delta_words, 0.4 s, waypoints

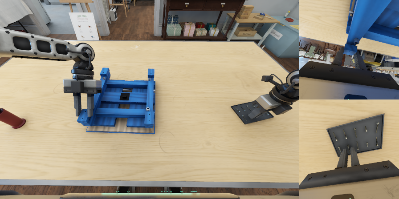R 448 431 252, 0 100 0, 97 0 23, 11. L -237 363 221, -3 70 -71, 100 1 -3, 32. Base. Head 0 52. Camera 459, 0 79 61, 100 0 0

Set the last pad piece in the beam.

R right 0 L right 1 down 4 away 1 close 32
